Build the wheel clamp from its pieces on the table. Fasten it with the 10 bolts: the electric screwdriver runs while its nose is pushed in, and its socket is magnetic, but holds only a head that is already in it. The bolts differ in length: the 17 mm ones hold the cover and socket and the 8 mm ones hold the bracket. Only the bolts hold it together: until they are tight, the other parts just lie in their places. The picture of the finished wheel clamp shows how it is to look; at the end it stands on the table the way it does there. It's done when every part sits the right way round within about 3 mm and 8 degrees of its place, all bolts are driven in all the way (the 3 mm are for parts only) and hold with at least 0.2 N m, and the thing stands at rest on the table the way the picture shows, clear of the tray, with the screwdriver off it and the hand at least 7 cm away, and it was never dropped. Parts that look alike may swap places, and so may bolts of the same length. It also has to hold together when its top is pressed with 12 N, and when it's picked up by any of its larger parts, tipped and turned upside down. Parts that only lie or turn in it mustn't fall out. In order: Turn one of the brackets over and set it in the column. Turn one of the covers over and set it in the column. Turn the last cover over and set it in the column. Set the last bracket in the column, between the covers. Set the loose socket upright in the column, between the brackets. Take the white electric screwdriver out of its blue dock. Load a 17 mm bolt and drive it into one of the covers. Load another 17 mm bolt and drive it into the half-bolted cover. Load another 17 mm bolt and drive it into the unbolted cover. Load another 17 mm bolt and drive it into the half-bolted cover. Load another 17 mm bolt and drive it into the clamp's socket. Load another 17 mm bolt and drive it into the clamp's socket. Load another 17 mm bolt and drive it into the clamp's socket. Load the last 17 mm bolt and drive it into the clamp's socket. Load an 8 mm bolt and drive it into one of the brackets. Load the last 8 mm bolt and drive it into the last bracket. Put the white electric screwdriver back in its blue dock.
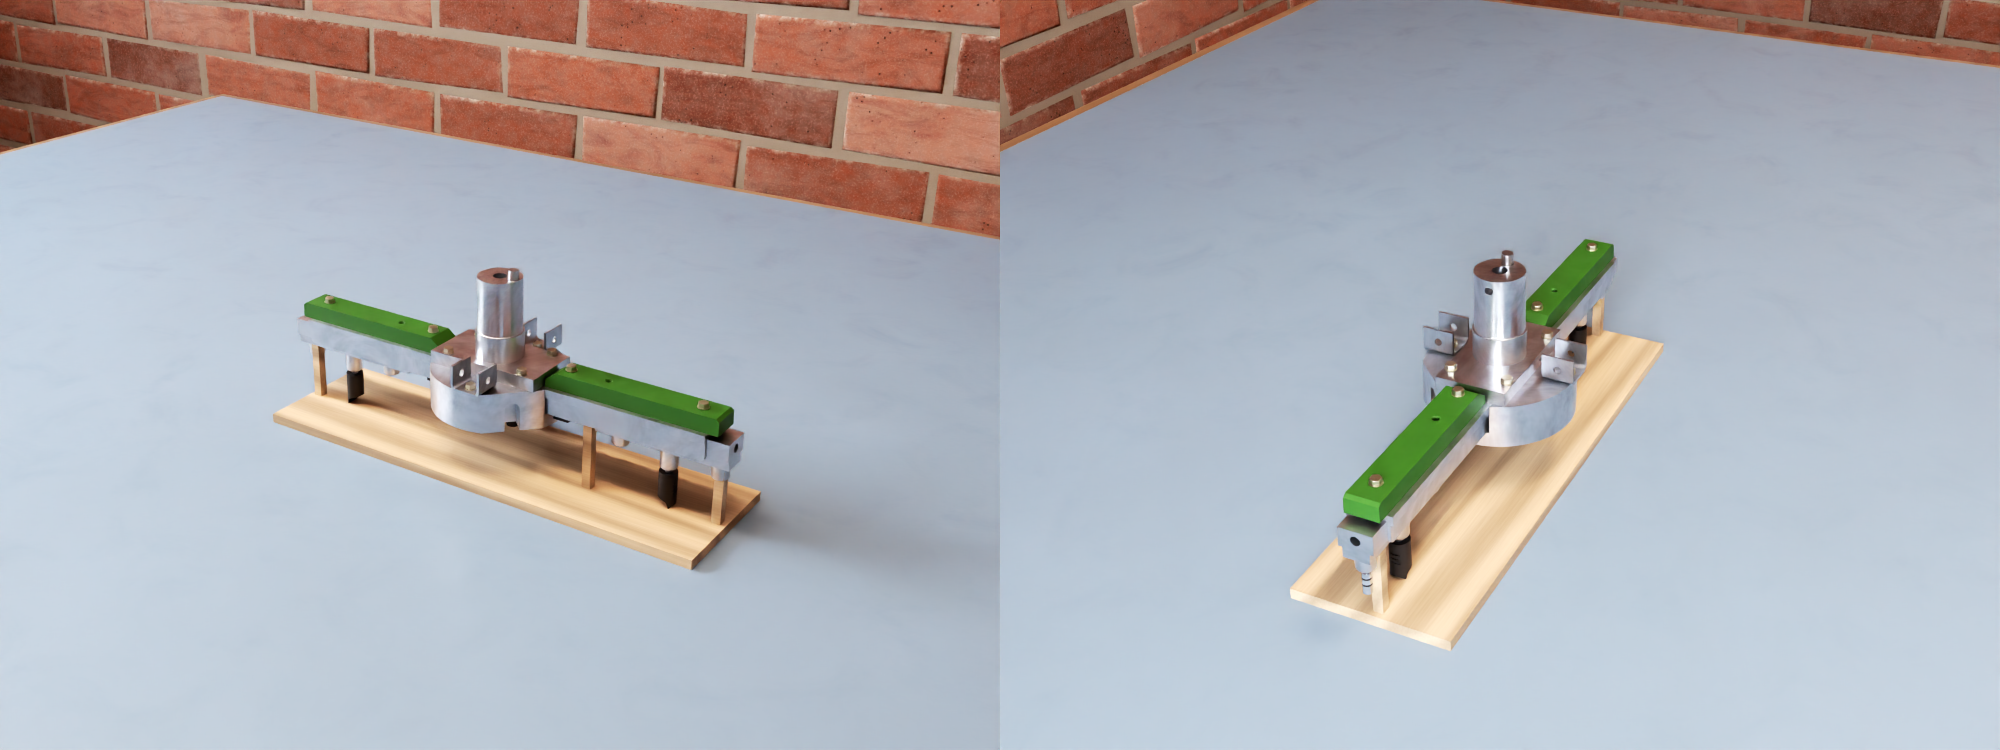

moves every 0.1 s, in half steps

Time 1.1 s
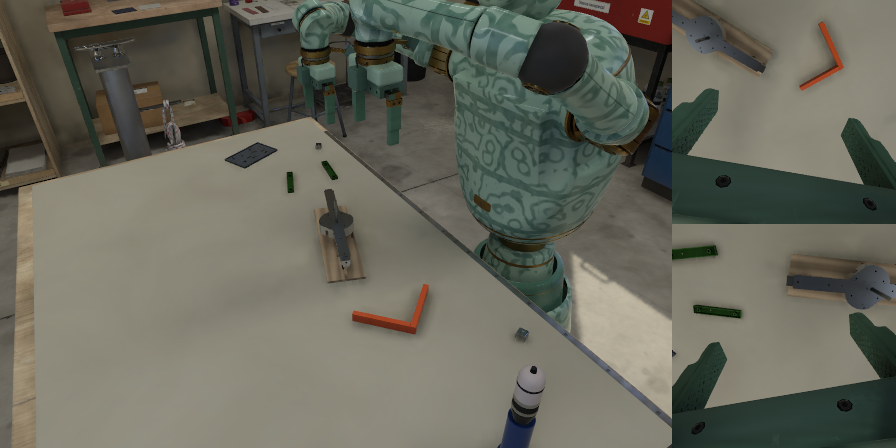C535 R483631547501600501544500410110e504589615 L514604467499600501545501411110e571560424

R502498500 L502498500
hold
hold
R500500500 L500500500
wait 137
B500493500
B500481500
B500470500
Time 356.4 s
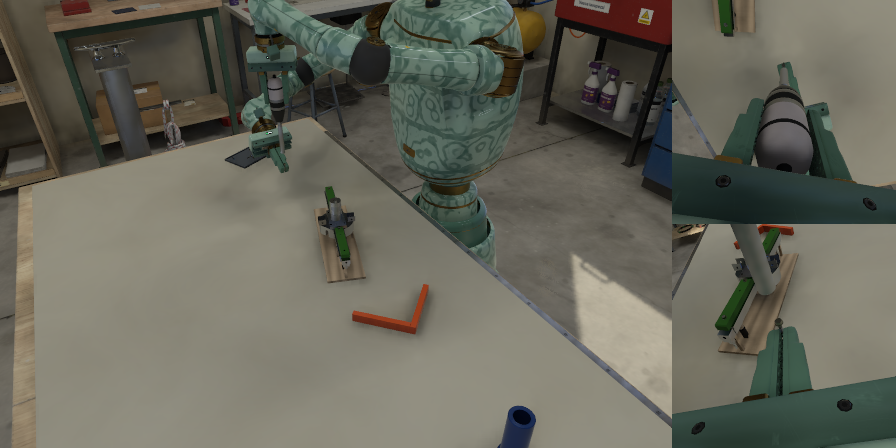C535 R460670550541537417410500456002e467640662 L459622552501600499400501503036e514586511

R500476502
R500466502
R502468502
R502478500
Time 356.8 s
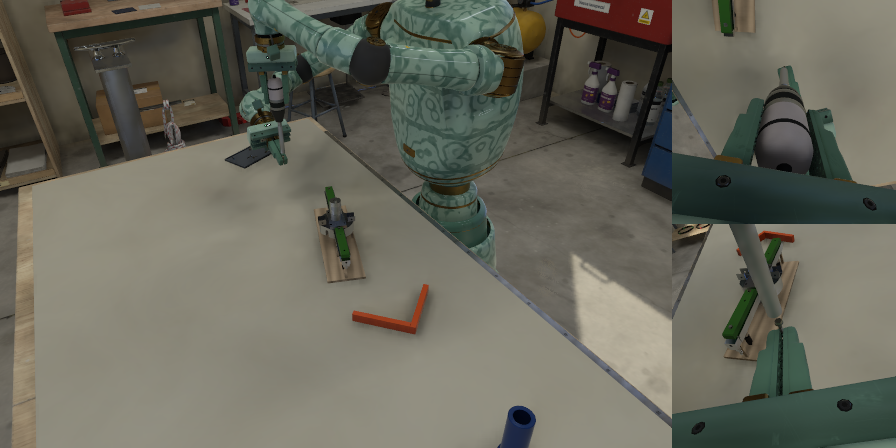C535 R459664551540537417410500456002e466638663 L459621552501600499400501503036e514586511

R502488500
hold
hold
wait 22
R502496500
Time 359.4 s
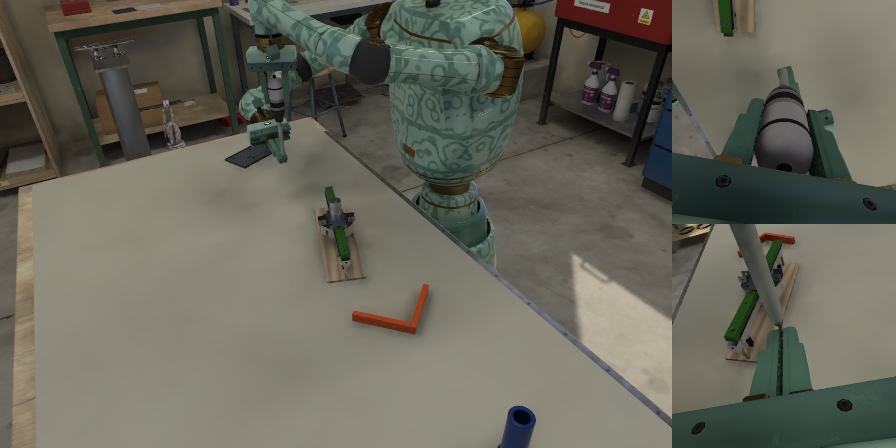C535 R459663551541537417410500456002e465637663 L459622552501600499400501503036e514586511

R502494500
R500494502
R500494502
R502494500
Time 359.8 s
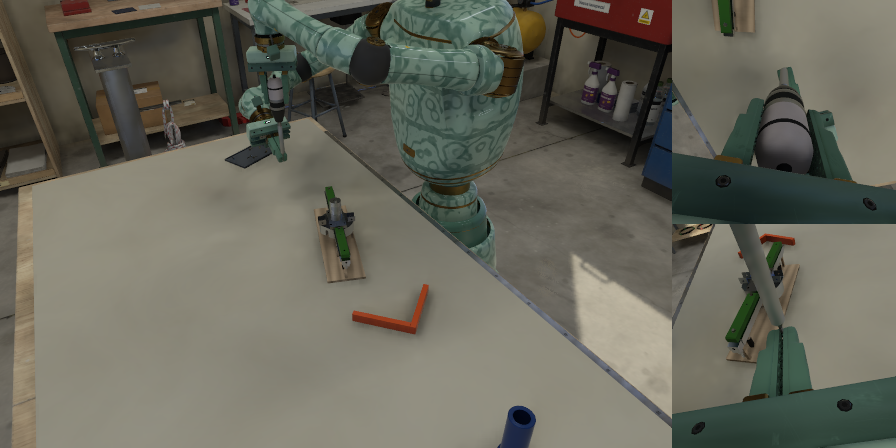C535 R459662551541537417410500456002e465637664 L459621552500600499400500503036e514586511

hold
hold
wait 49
R502502500500500500514
R502502500500500500508
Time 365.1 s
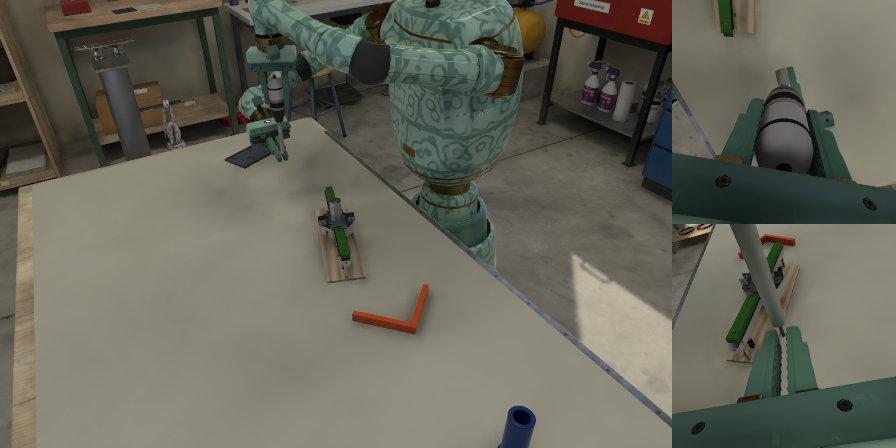C535 R459662551541537417410500456016e465637664 L459622552501600499400501503036e514586511

hold
hold
R498500508502500500500
R489504526506500496500
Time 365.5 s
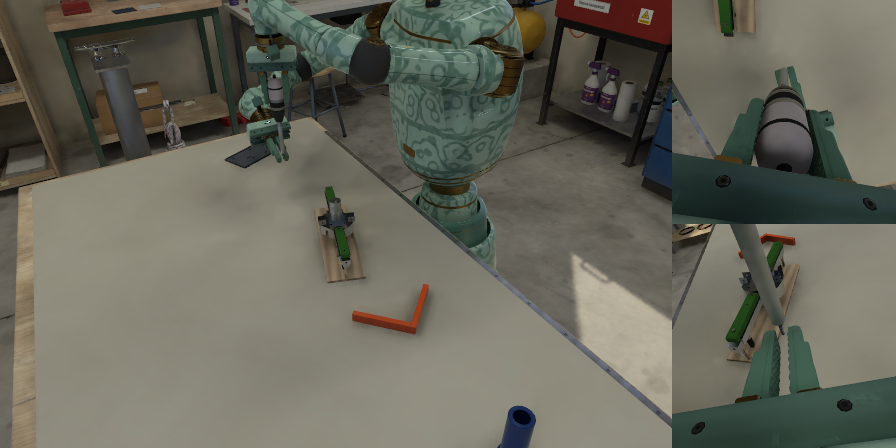C535 R459663551541538417410501456009e465637664 L459621552501600499400501503036e514586511

R481512547516504492500
R472522565536510485500
R470530575553514477500 L504492498
R468532581559518476500 L508480486
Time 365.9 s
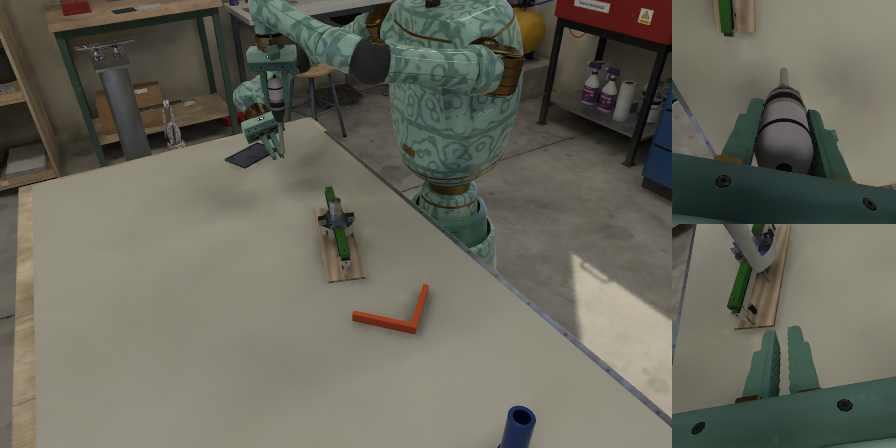C535 R454667565541552425409521465009e464630670 L459621552501600499400501503036e515586510

R468530581559520478500 L517478468
R468530583561522482500 L532492443
R468530583560526486500 L542508421
R466528581560530488500 L547514409e542522415
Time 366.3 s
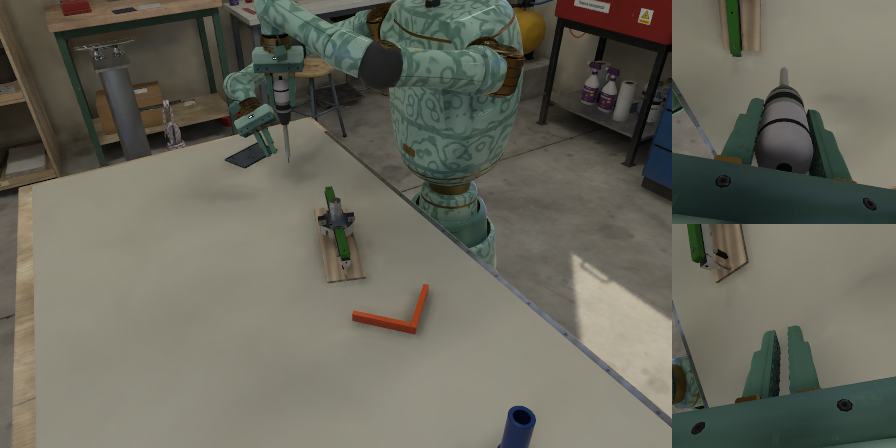C535 R447674583539575446410544496009e462621673 L464620540500600499400500503036e520585499

R466528581560532492500 L549514409
R466528581560532494500 L547514411
R466526583558534498500 L547512411
R466526583556536502500e494470492 L547514411
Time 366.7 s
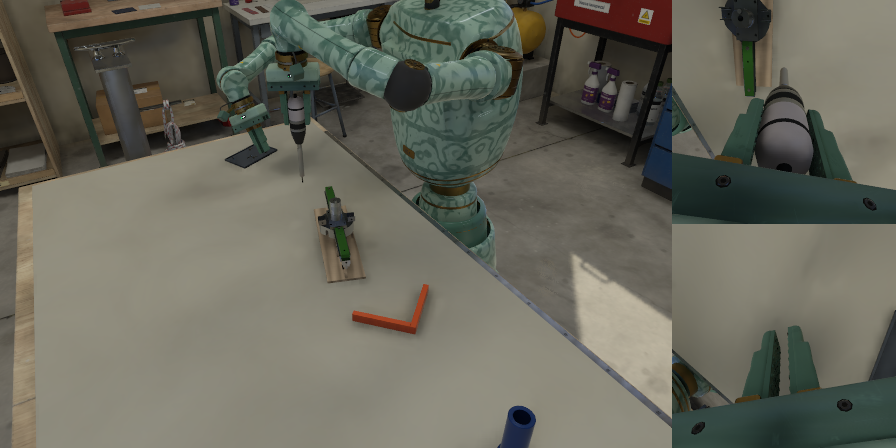C535 R439680601534590473417542537009e461615673 L474623521500600499400500503036e532590482

R464526585556538508500 L547516411
R464524585556538512500 L547516411502500498500
R466526581552536511500 L547516411
R472530569546532513500 L547514409
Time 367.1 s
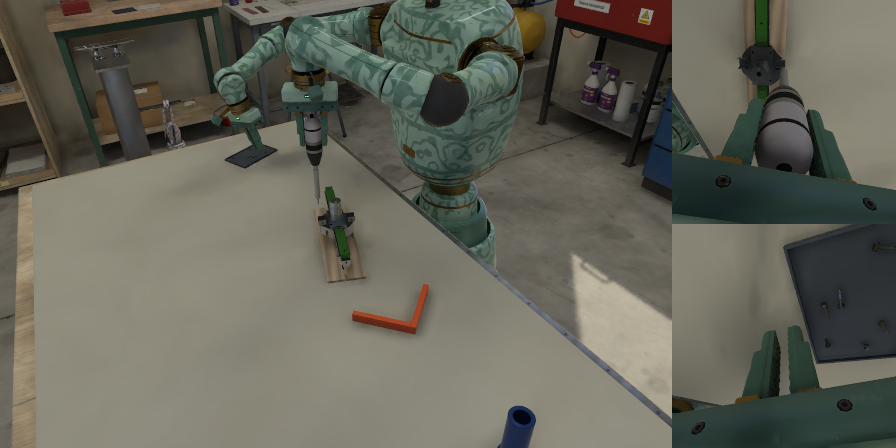C535 R432686620525597502431516571009e460611671 L484628501500600500400500503036e546592470

R481534551534524511500 L547514409
R489534526518512507500 L547514411
R498530508 L542516417
L536522429
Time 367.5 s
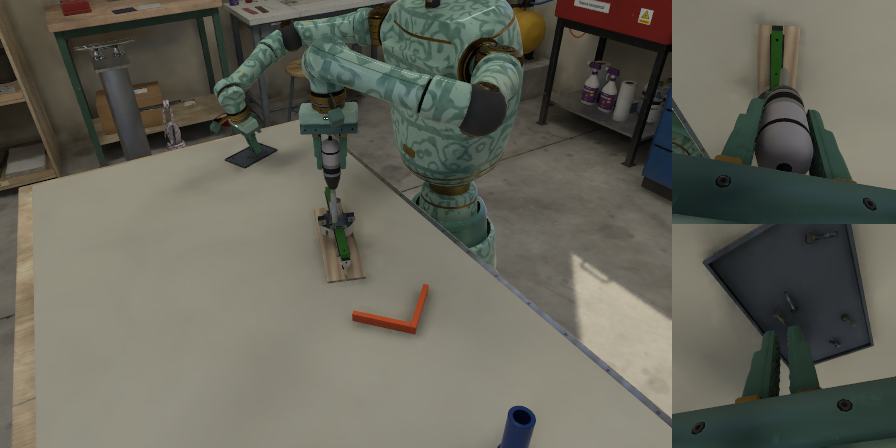C535 R429693627521597515439501580009e459613669 L493632482501600501400501503036e561594463

L527526449
L515530476
R500500500 L506526494
L502512502
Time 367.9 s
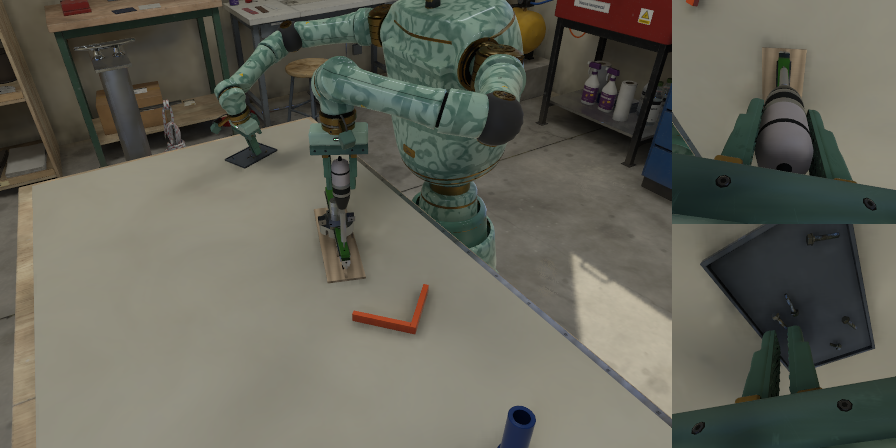C535 R429694626521597515439500579009e459614669 L497638475501600500400501503036e567598461

hold
hold
hold
hold
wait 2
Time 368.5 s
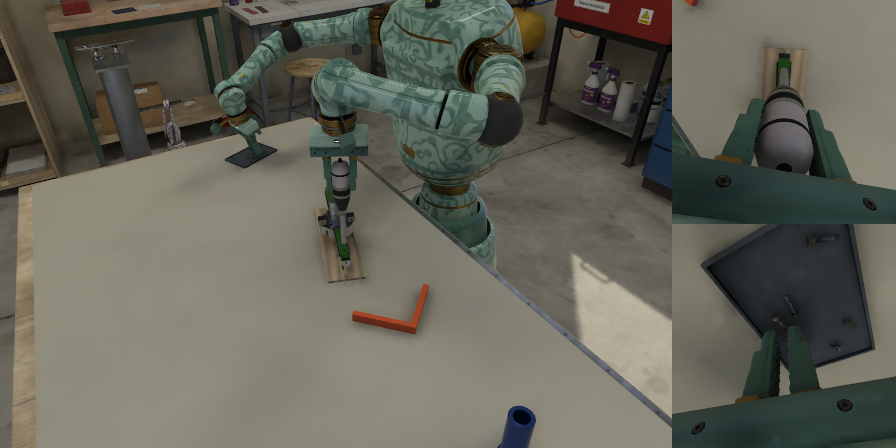C535 R429694626521597515439500579009e459614669 L497639475501600500400501503036e567598461

hold
hold
hold
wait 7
L500500502
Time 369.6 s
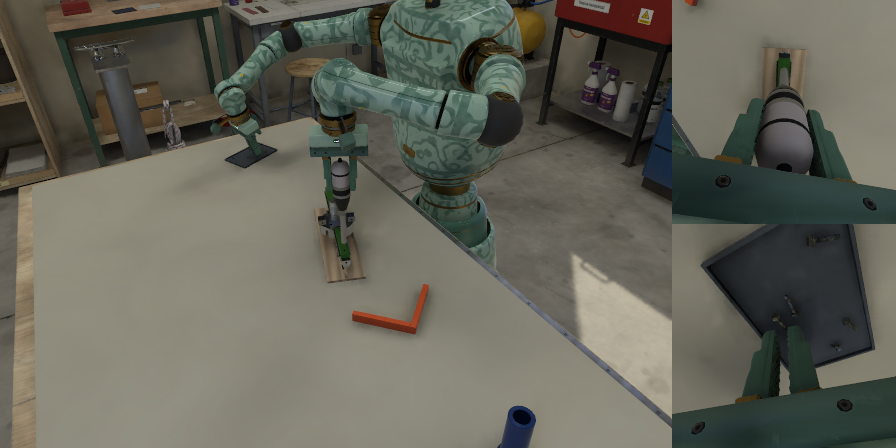C535 R429694626521597515439500579009e459614669 L497639475501600500400501503036e567598461

hold
hold
L502500502
L502504502
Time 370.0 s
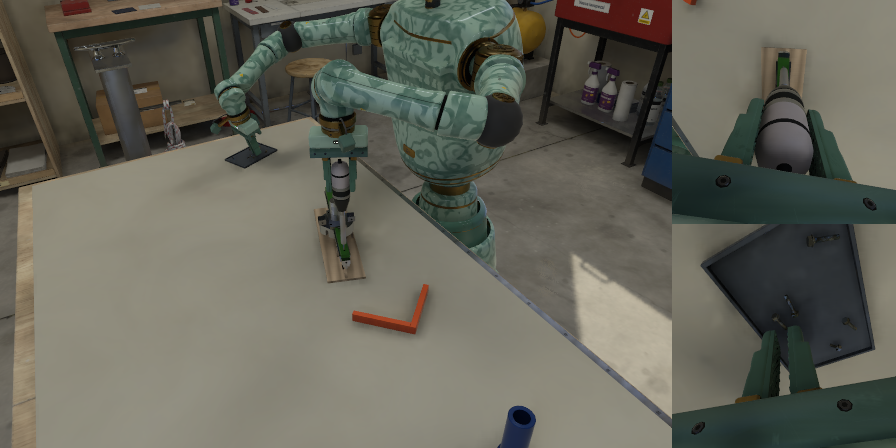C535 R429694626521597515439500579009e459614669 L497640475501600500400501503036e566598461

L502504500
L502500500
hold
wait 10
L502502502
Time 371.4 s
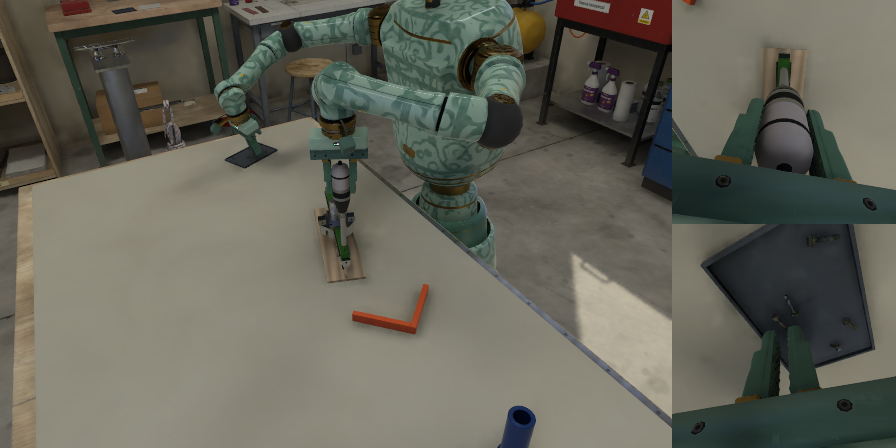C535 R429694626521597515439500579009e459614669 L497640475501600500400501503036e567599461

L502508502
L500508500
L500506500
hold
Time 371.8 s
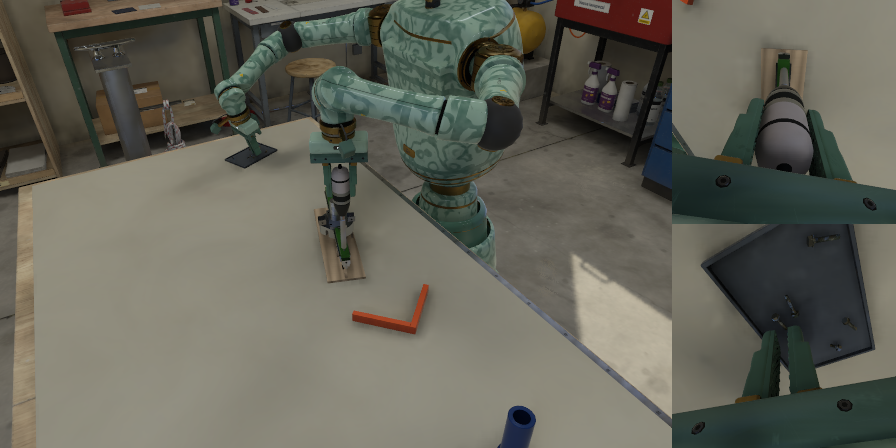C535 R429694626521597515439500579009e459614669 L497642475501600500400501503036e567600460

hold
hold
hold
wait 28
R500502502 L502502500
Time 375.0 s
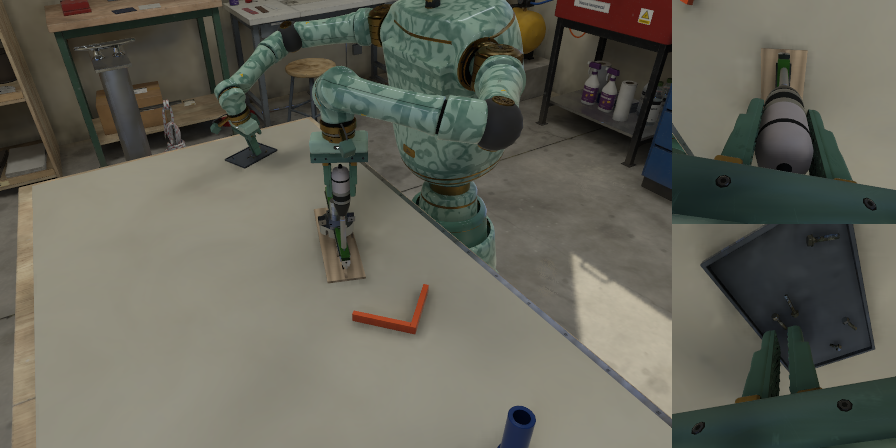C535 R429694626521597515439501579009e459614669 L497642475501600500400501503036e567600460

R500508502502500500500 L502506500
R502512502 L502508500
R502514500 L500510500
R500510500 L500510500
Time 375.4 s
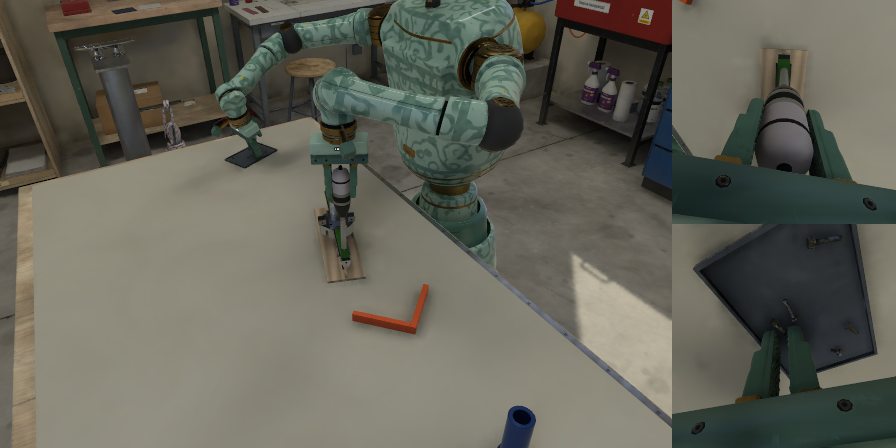C535 R429696627521597516439500579009e459615668 L497643475501600500400501503036e567600460

R500504500
L500506500
hold
hold
